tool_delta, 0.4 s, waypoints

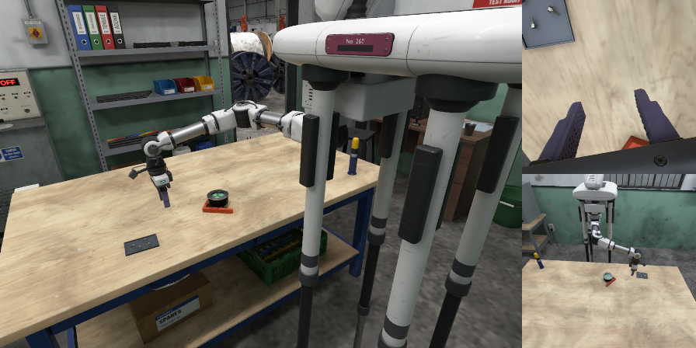R -386 566 993, 4 100 2, -52 0 85, 55. Base. Camera 678, -1 42 91, 100 2 0

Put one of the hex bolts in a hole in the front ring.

R568462510496497448501 B500500500
